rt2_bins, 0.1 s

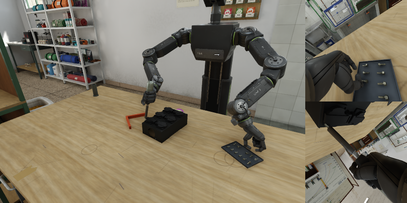R 724 -116 211, 96 -27 7, 28 92 -27, 0, tips 31 55 85, 16 28 63, 5 26 63, -7 22 60, -18 22 59. L 582 393 26, 21 1 -98, 6 -100 0, 6, tips 14 -26 90, 15 -53 92, 5 -36 62, -8 -34 55, -18 -33 50. Base. Camera 1338 426 577, -72 -55 -42, -59 81 -5

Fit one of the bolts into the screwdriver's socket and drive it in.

0 128 128 128 128 128 128 255 128 128 128 128 128 128 128 128 128 128 128 128 128 128 128 128 128 128 128 128 128 235 128 128 128 128 128 128 128 128 128 128 128 128 128 128 128 128 128 128
